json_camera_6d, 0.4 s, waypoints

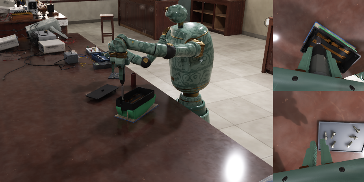R -193 -168 2477, -4 94 34, -12 -34 93, 11. L -84 -83 1778, 1 93 37, 26 -36 90, 29. Base. Camera 843, -1 -93 -37
{"right": {"position": [-0.193, -0.168, 2.477], "rotation": [-0.992, 0.001, -0.127, -0.120, -0.339, 0.933], "gripper": 0.011}, "left": {"position": [-0.084, -0.083, 1.778], "rotation": [-0.966, -0.088, 0.243, 0.258, -0.361, 0.896], "gripper": 0.029}, "base": [0.000, 0.000, 0.000]}

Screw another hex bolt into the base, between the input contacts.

{"right": {"position": [-0.199, -0.152, 2.505], "rotation": [-0.998, -0.011, 0.057, 0.058, -0.370, 0.927], "gripper": 0.011}, "left": {"position": [-0.084, -0.084, 1.778], "rotation": [-0.966, -0.087, 0.243, 0.258, -0.361, 0.896], "gripper": 0.019}, "base": [0.000, 0.000, 0.000]}
